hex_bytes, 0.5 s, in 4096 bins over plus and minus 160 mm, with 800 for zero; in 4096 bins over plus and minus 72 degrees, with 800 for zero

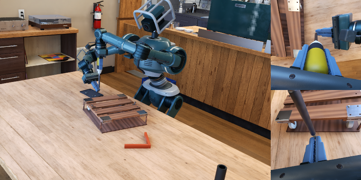R -189 712 1804, 54 59 -60, -74 -1 -67, 2. L -178 553 1796, 1 100 0, -31 1 95, 35. Base. Camera 803, 3 36 93, 100 -8 0

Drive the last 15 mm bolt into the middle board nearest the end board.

800800800800800800FFF80A805855800800800FFF800800800
